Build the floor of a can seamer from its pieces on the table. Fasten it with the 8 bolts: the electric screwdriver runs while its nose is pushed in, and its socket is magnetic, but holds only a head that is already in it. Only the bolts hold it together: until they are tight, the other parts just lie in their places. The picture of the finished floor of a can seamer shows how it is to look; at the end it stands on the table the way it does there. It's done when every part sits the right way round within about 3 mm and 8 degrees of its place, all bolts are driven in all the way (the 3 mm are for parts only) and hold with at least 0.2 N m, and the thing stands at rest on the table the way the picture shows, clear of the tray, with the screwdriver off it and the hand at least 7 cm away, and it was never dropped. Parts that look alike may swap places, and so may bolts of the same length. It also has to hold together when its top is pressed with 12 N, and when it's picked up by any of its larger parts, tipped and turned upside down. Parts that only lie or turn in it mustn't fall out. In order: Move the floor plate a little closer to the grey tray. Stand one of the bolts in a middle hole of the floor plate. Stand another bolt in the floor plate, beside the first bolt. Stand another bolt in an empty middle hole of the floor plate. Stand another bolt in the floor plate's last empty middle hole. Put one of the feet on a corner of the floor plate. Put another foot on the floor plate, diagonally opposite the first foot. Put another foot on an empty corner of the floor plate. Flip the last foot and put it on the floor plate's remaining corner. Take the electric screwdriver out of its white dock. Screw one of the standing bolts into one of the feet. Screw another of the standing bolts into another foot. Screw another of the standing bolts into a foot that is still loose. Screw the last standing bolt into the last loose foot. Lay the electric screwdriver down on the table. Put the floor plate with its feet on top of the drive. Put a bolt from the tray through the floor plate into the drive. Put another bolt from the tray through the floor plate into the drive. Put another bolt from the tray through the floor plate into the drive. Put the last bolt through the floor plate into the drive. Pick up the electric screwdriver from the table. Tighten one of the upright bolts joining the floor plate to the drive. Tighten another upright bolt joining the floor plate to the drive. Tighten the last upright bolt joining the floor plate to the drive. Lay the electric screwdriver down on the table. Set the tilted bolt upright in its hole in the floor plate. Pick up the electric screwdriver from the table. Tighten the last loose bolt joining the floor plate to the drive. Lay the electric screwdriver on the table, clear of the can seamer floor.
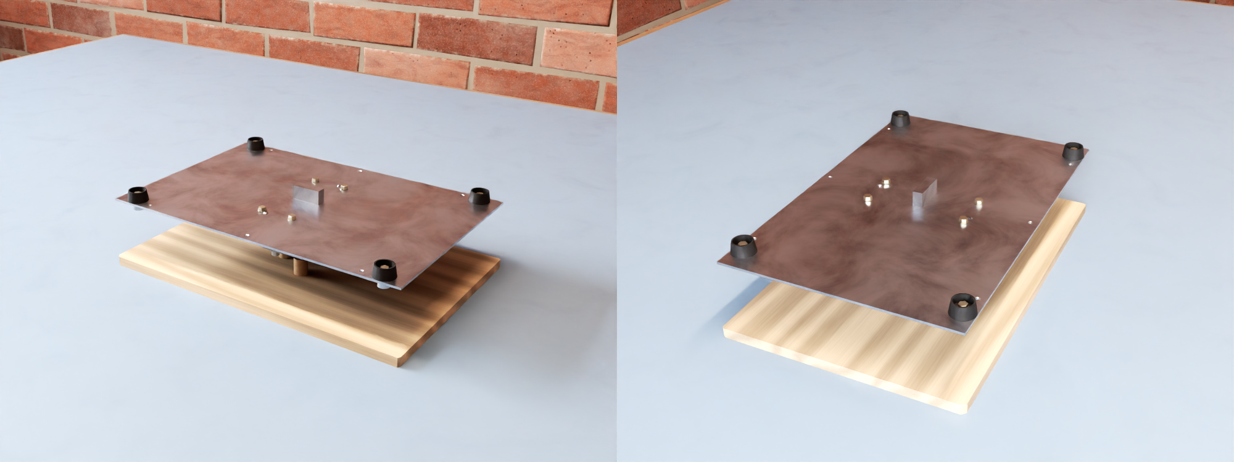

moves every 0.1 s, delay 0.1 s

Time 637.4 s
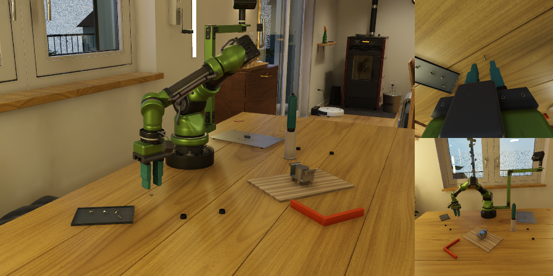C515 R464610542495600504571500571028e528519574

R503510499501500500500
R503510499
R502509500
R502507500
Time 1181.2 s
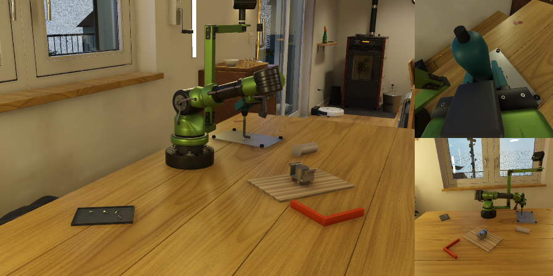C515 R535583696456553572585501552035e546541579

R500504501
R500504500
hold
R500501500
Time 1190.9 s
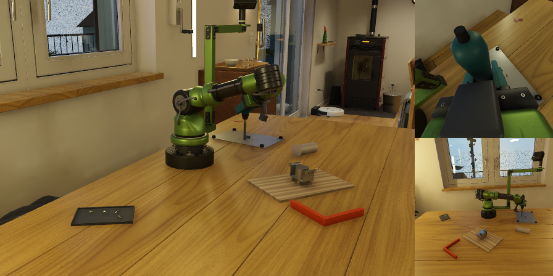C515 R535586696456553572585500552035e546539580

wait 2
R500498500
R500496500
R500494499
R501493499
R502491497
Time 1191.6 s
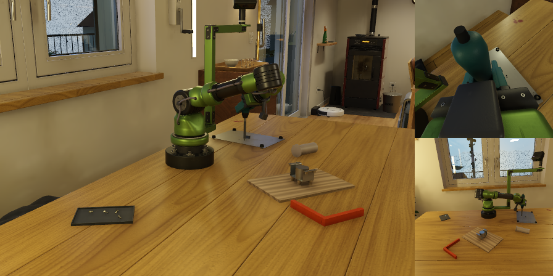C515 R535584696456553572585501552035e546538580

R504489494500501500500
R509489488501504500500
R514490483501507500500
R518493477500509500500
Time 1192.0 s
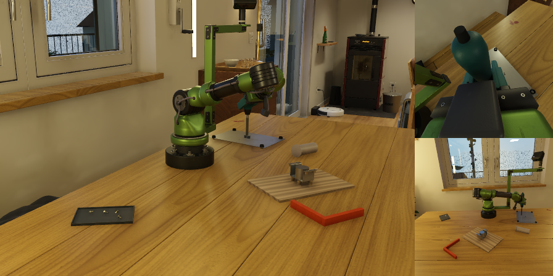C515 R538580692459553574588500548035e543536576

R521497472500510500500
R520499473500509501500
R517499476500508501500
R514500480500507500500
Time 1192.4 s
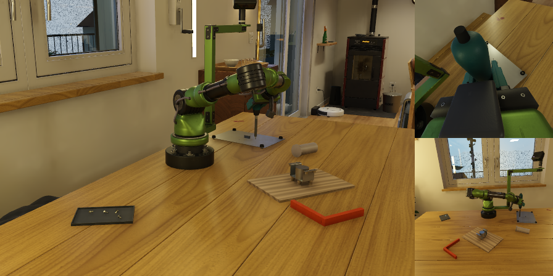C515 R547579681470553579594501535035e533537566

R511502483500506499500
R508504487500504500500
R505505492
R503504497
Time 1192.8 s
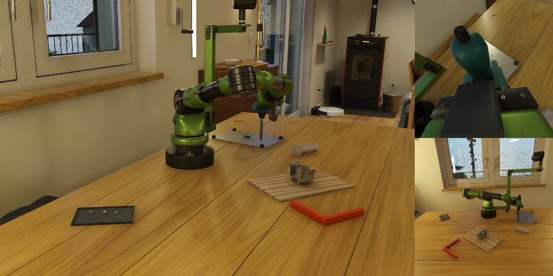C515 R551580674476552582596500528035e526537561

R501501499
hold
hold
hold
hold
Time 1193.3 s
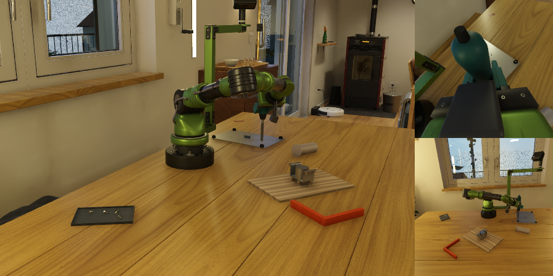C515 R552581673476552582596501528035e526538561

hold
hold
hold
hold
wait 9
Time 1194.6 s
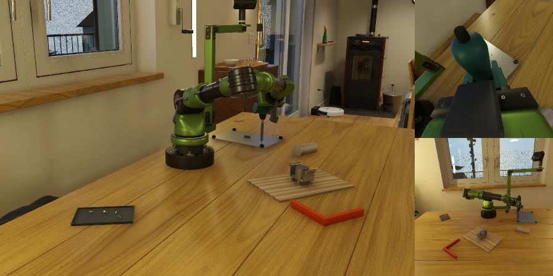C515 R552581673476552582596501528035e526538561

hold
hold
hold
hold
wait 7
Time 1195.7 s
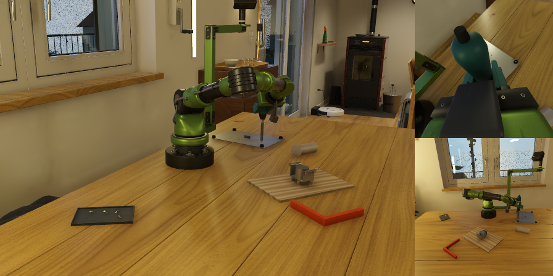C515 R552581673476552582596501528035e526538561

hold
hold
hold
hold
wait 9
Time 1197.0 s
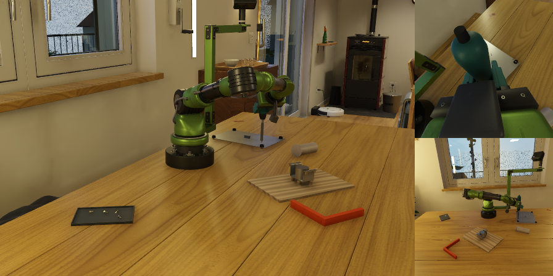C515 R552581673476552582596501528035e526538561

hold
hold
hold
hold
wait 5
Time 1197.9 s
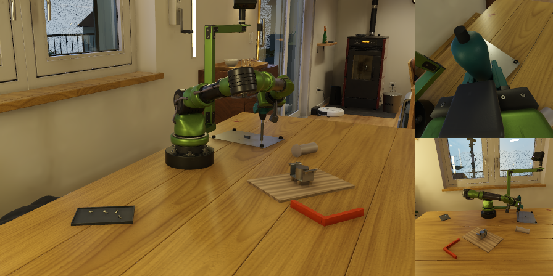C515 R552581673476552582596501528035e526538561

hold
hold
hold
hold
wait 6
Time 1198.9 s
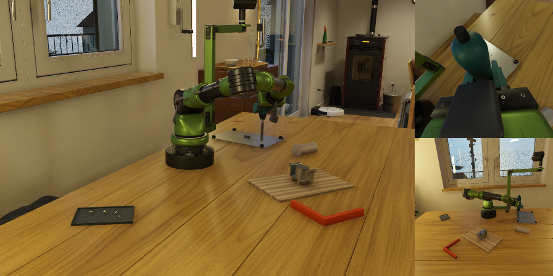C515 R552581673476552582596501528035e526538561

hold
hold
hold
hold
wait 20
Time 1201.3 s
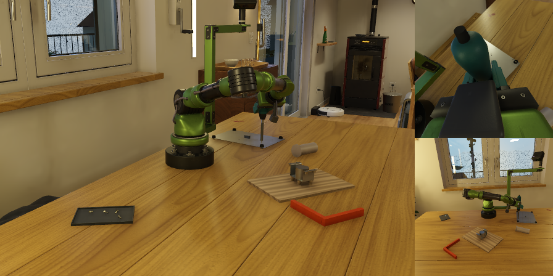C515 R552581673476552582596501528035e526538561

hold
hold
hold
hold
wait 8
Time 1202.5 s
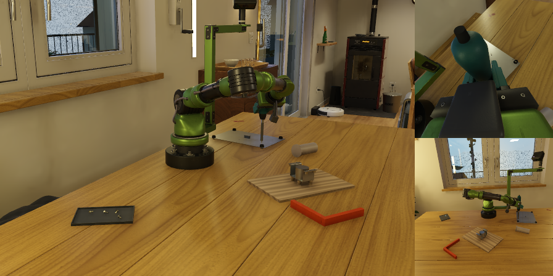C515 R552581673476552582596501528035e526538561

hold
hold
hold
hold
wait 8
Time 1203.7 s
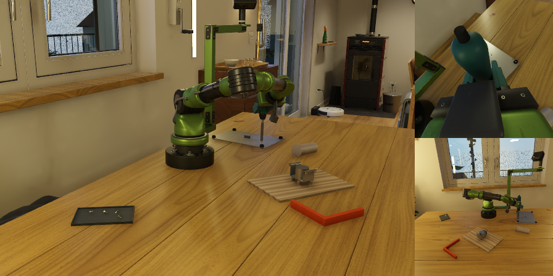C515 R552581673476552582596501528035e526538561

hold
hold
hold
hold
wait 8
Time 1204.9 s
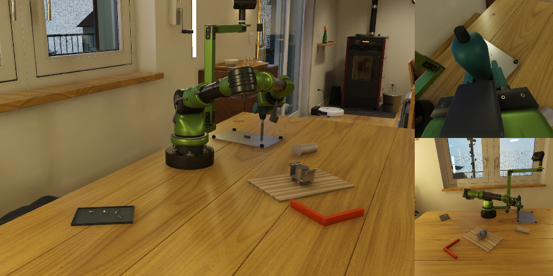C515 R552581673476552582596501528035e526538561

hold
hold
hold
hold
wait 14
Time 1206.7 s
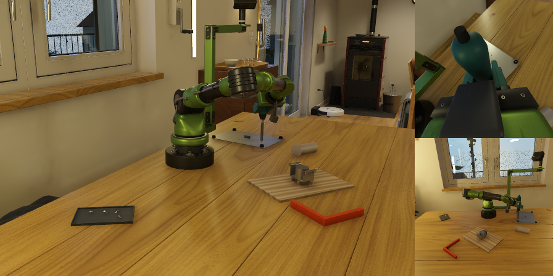C515 R552581673476552582596501528035e526538561

hold
hold
hold
hold
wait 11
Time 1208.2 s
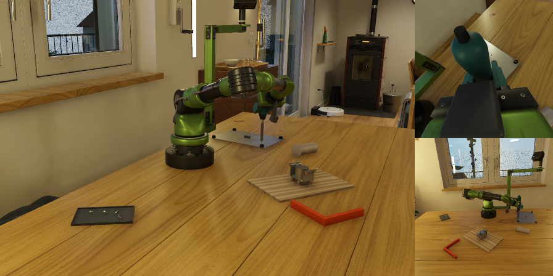C515 R552581673476552582596501528035e526538561

hold
hold
hold
hold
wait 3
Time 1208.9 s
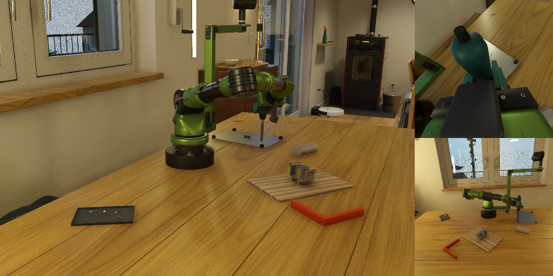C515 R552581673476552582596501528035e526538561

hold
hold
hold
hold
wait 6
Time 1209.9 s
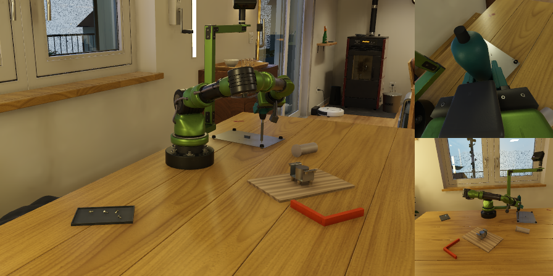C515 R552581673476552582596501528035e526538561

hold
hold
hold
hold
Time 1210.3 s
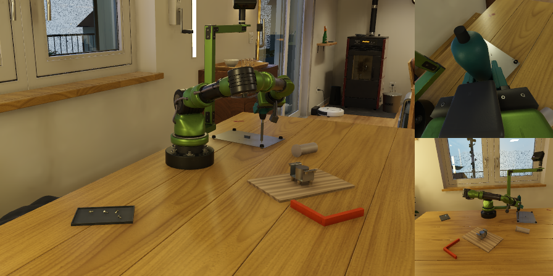C515 R552581673476552582596501528035e526538561

hold
hold
hold
hold
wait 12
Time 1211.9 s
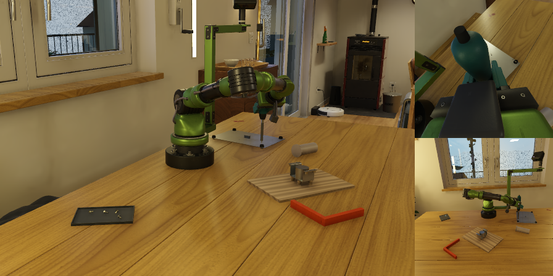C515 R552581673476552582596501528035e526538561

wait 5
R501501499
R501503499
R501503499
R501503499
R501503500
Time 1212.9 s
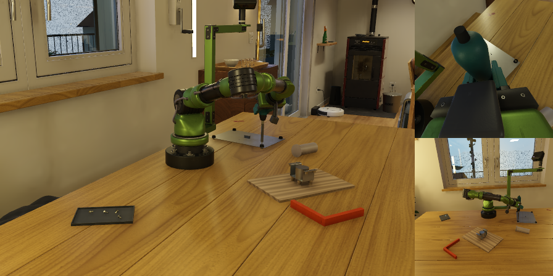C515 R552582673476552582596501528035e526539560

R500503500
R500503500
R500502500
R500502500
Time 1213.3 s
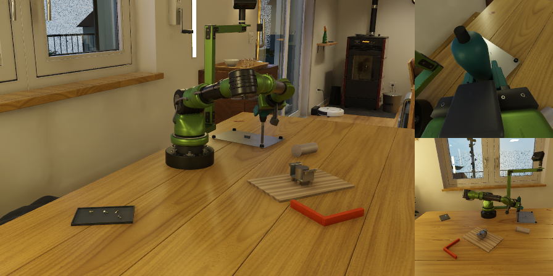C515 R552583673476552582596501528035e527539560

hold
R500501500
R500501500
R499501500
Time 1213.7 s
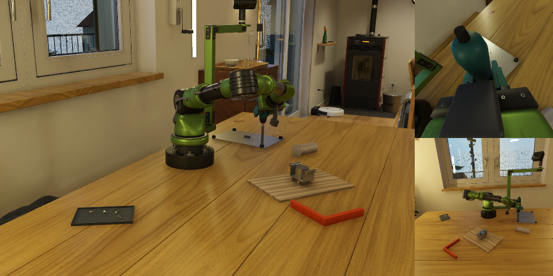C515 R552584673476552582596501528035e527540560

R499501499
R500501499
hold
hold
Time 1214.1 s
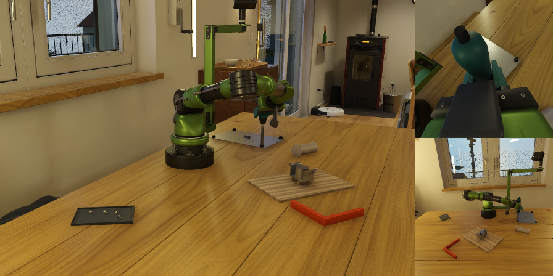C515 R552585673476552582596500528035e527540560

R501500500
hold
hold
R500500501
hold
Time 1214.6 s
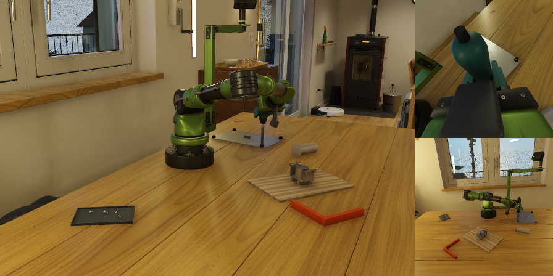C515 R552585673476552582596501528035e527540560

R499500500
R500500499
hold
hold
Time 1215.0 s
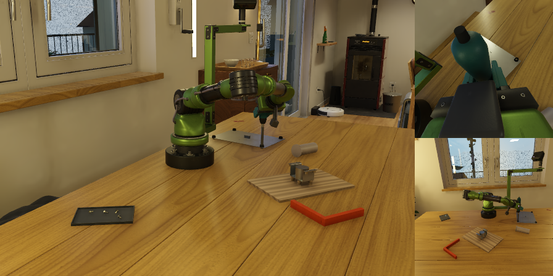C515 R552585673476552582596501528035e527540560

hold
hold
Re499489503
hold
hold
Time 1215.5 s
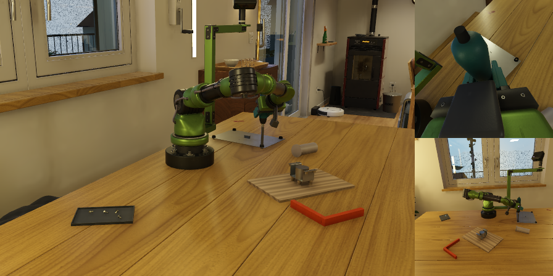C515 R552585673476552582596501528035e527539561

hold
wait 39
R500502500
hold
R500503500
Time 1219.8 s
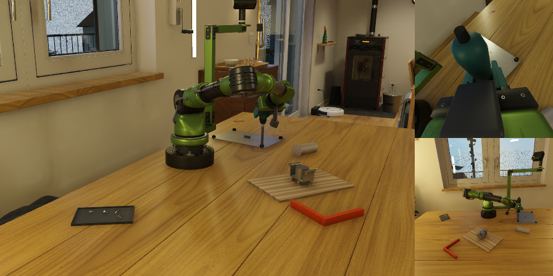C515 R552585673476552582596501528035e527538561

hold
R500503500
hold
hold
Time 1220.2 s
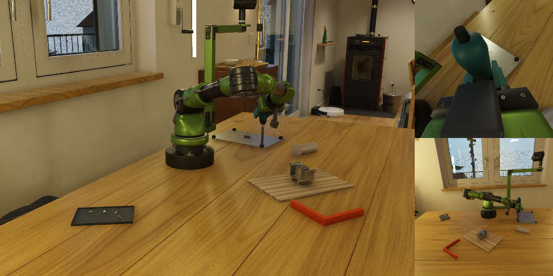C515 R552586673476552582596501528035e527538561

hold
R500503500
hold
hold
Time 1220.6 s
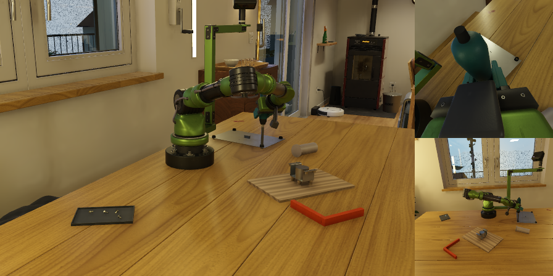C515 R552586673476552582596501528035e527538561

hold
hold
hold
hold
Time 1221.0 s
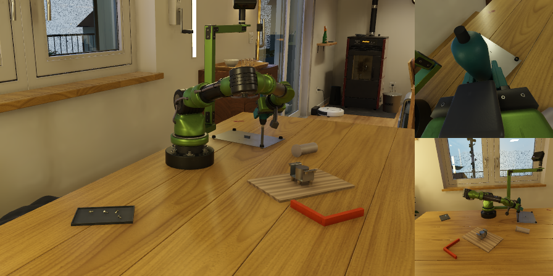C515 R552586673476552582596501528035e527538561

R500503500
hold
hold
hold
